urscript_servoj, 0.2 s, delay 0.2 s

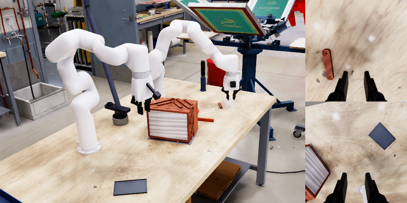R joints 14 -17 -8 119 -3 78 17, 450 -300 320, 0 0 -100, -18 -98 0, 34. L joints -11 19 -18 123 10 40 -89, 494 566 68, 0 -1 -100, 80 60 0, 30. Camera 1299 -1315 907, -57 73 -39, 80 59 -7
servoj([0.2472, -0.2990, -0.1452, 2.0772, -0.0438, 1.3632, 0.2944]) # right
rq_move(158) # right
servoj([-0.1865, 0.3273, -0.3224, 2.1436, 0.1659, 0.6919, -1.5471]) # left
rq_move(168) # left

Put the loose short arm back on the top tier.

servoj([-0.1636, 0.2530, -0.3276, 2.2654, 0.1423, 0.6393, -1.5221]) # left
